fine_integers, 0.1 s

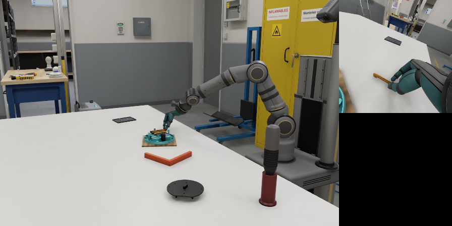R 478 -345 18, 43 3 -90, 4 -100 -1, 0, tips 12 30 104, 13 49 105, 6 37 61. Base. Camera 1053 1020 448, -39 -89 -23, -92 40 -1
47811,-34469,1840,-30458,-595,-6932,28,1215,2999,10403,1325,4893,10523,561,3681,6098,0,0,0

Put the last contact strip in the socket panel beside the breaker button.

47828,-34416,1171,-30461,-589,-6946,371,1216,2742,10468,1259,5092,10572,561,3674,6276,-3,-9,1
